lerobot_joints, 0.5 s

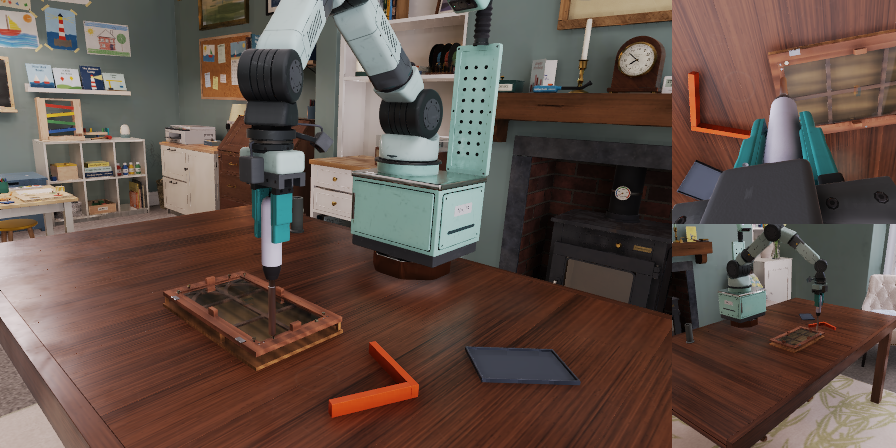R joints -2 45 19 88 -18 50 28, 528 108 208, 0 0 -100, 0 -100 0, 31. Camera 949 649 395, -70 -67 -25, -70 71 3
{"j1.pos": -2.1, "j2.pos": 45.2, "j3.pos": 19.4, "j4.pos": 88.1, "j5.pos": -18.2, "j6.pos": 49.9, "j7.pos": 27.9, "grip.pos": 33}

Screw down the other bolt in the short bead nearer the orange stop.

{"j1.pos": -2.1, "j2.pos": 45.5, "j3.pos": 19.2, "j4.pos": 88.6, "j5.pos": -18.4, "j6.pos": 49.0, "j7.pos": 28.0, "grip.pos": 0}
